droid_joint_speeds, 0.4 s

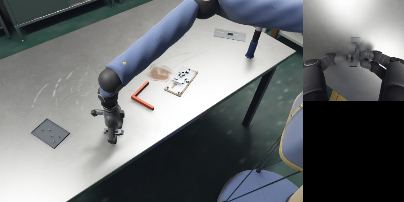R joints 98 -17 -120 63 -64 21 -126, 786 317 3, 0 -1 -100, 47 -88 0, 38, tips 0 -31 158, 15 29 160, -15 29 160. Torso joints 622. Base. Camera 293 801 997, 35 -55 -76, -85 -53 0

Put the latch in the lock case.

[0.00, 0.00, 0.00, 0.00, 0.00, 0.00, 0.00, 0.91, 0.000, 0.031, 0.001, 0.000, -0.033, -0.001, 0.000, -0.029, -0.001, 0.000, 0.000, 0.000, 0.000]
